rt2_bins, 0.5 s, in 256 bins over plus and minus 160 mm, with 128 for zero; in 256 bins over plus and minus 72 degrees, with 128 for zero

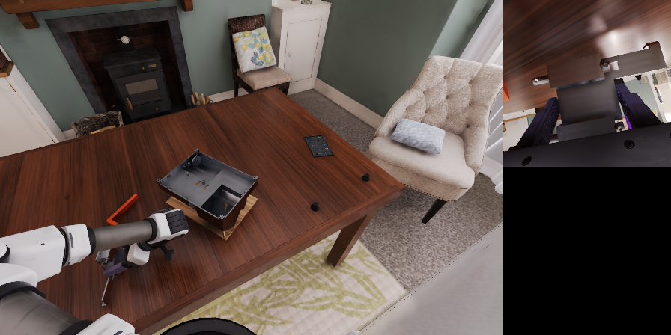R 681 173 63, 24 83 -51, -95 32 6, 75. Base. Head -28 45. Camera 242 -38 717, 62 -33 -71, -47 -88 0

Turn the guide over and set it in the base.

0 134 110 156 115 133 148 107 128 128 128 128 128
